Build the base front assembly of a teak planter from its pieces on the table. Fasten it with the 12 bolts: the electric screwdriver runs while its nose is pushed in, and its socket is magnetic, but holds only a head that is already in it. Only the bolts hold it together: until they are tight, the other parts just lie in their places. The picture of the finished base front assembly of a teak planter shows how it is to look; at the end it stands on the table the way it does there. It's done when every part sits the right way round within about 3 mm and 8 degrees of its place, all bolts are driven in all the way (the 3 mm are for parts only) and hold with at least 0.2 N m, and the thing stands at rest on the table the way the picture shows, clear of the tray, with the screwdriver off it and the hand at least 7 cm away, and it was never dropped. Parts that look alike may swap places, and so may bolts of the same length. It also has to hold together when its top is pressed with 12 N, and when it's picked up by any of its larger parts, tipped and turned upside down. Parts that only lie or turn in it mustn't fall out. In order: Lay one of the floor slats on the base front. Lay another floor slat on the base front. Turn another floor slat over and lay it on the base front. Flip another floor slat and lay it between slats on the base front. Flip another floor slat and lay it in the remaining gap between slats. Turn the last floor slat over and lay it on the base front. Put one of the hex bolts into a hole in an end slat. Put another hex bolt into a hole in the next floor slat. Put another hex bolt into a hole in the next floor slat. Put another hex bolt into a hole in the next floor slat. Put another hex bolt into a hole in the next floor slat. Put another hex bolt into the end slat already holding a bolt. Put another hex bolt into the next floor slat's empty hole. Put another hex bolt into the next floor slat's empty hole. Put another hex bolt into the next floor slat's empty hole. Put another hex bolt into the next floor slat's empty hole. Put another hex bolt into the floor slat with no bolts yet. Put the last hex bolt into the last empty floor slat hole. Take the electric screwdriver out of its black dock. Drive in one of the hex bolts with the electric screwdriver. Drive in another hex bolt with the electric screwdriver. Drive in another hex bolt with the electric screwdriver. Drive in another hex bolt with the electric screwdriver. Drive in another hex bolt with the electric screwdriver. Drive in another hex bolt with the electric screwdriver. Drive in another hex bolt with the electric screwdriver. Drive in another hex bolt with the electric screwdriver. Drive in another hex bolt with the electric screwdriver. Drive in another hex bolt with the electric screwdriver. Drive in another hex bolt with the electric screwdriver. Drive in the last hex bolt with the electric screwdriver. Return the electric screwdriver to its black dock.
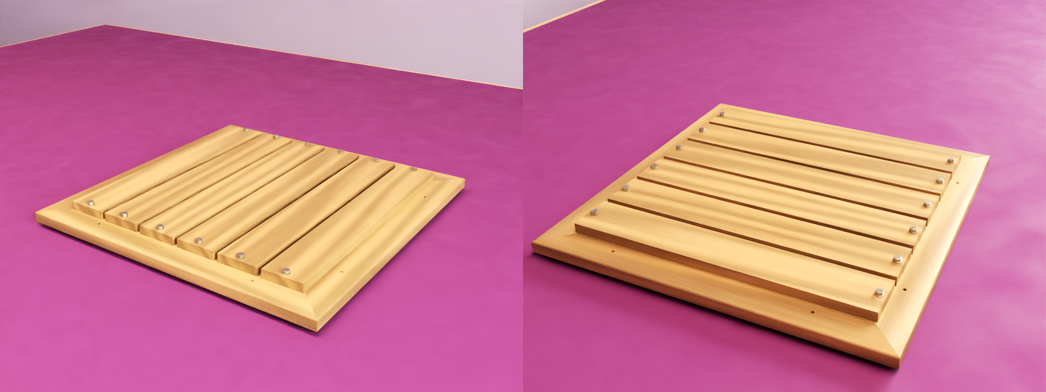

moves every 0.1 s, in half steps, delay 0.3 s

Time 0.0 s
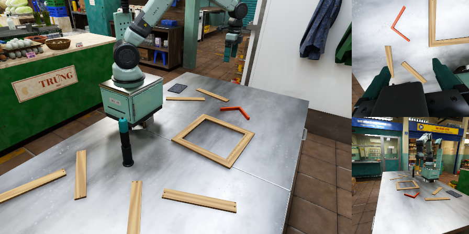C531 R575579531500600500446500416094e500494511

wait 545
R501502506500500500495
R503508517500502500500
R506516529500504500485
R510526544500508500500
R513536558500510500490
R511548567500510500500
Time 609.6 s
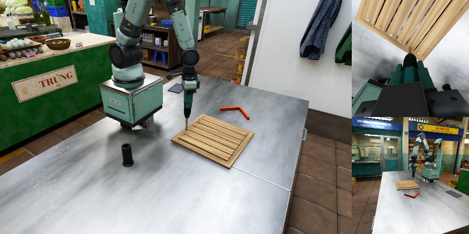C531 R517616468501600500515500401032e481484472

hold
R498506499
hold
hold
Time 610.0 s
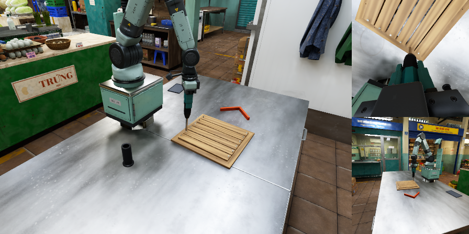C531 R517617468501600500515500401032e481485471

R500508500
hold
hold
R497506500
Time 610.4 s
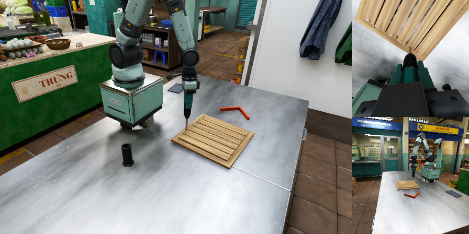C531 R517617468501600500515500401032e481485471

hold
hold
hold
R498508499
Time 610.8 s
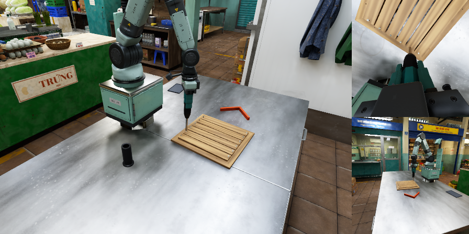C531 R517617468501600500515500401032e481485471

hold
hold
R500506500
hold
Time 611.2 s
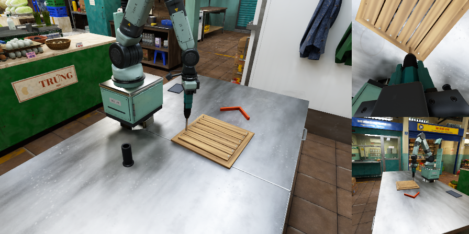C531 R517617468501600500515500401032e481485471

hold
hold
R498508499
hold
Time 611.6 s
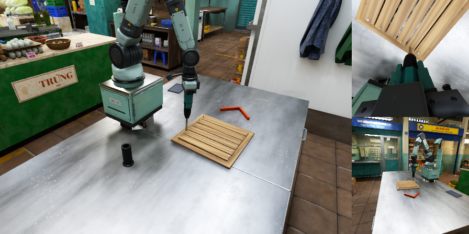C531 R517617468501600500515500401032e482485471

R498506499
hold
hold
hold
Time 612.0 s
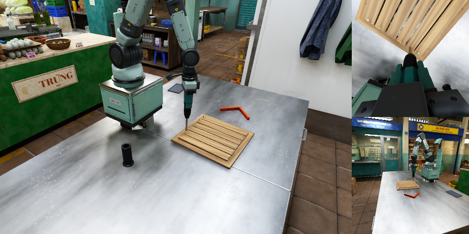C531 R517617468501600500515500401032e481485471

hold
R500508500
hold
R498506499
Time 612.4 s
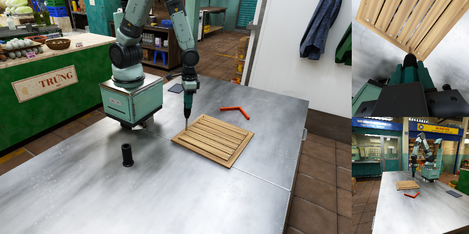C531 R517617468501600501515500401032e481485471

hold
hold
hold
R500508500
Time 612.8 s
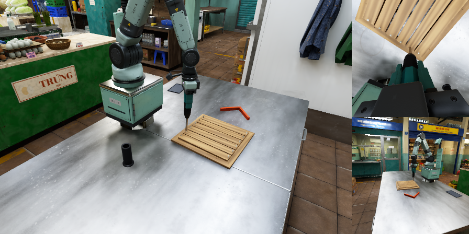C531 R517617468501600501515500401032e481485471

hold
hold
R498506499
hold
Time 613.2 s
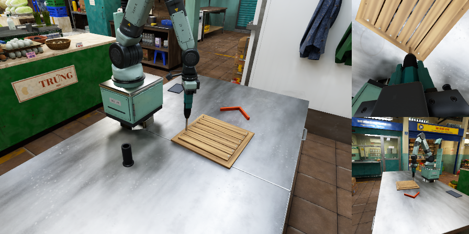C531 R517617468501600500515500401032e481485471

hold
hold
hold
R498508499
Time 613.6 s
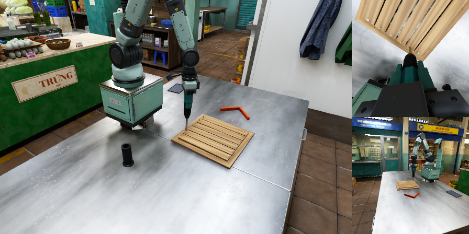C531 R517617468501600501515500401032e481485471

hold
hold
R500506500
hold
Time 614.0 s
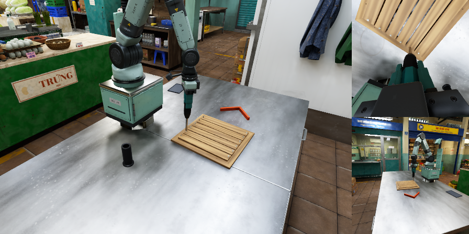C531 R517617468501600501515500401032e481485471

hold
hold
R498508499
hold
